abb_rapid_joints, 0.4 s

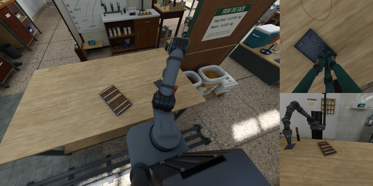R joints 17 19 46 107 -14 29 132, 517 -279 34, 2 -7 -100, 20 -98 8, 12. Torso joints 726. Base. Camera 8 148 788, 54 -16 -83, -29 -96 0
MoveAbsJ [16.5,18.6,45.6,106.8,-14.2,28.5,132.1], vmax, fine, tool0;
g_MoveTo 12.5;
Set_torso [725.7];
Set_base [0.0,0.0,0.0];

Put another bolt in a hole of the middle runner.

MoveAbsJ [16.4,19.0,47.3,106.5,-14.1,26.7,132.8], vmax, fine, tool0;
